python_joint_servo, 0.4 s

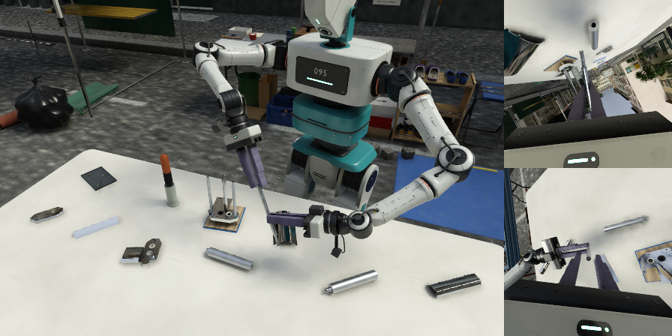R joints 100 27 -104 93 -75 47 65, 521 34 250, 17 54 -83, -2 -84 -55, 35. L joints 56 52 -85 82 -9 38 -132, 535 102 157, 30 -92 -24, 92 22 32, 11. Torso joints 400. Base. Camera 1147 567 887, -61 -54 -58, -65 76 -2
right.servo_j([1.747, 0.469, -1.811, 1.624, -1.305, 0.812, 1.138])
right.gripper.move(0.035)
left.servo_j([0.974, 0.909, -1.487, 1.435, -0.164, 0.665, -2.301])
left.gripper.move(0.011)
torso.move(0.400)
base.move(0.000, 0.000, 0.000)

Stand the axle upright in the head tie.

right.servo_j([1.651, 0.371, -1.840, 1.524, -1.359, 0.735, 1.134])
left.servo_j([0.972, 0.908, -1.485, 1.434, -0.162, 0.667, -2.303])
left.gripper.move(0.000)
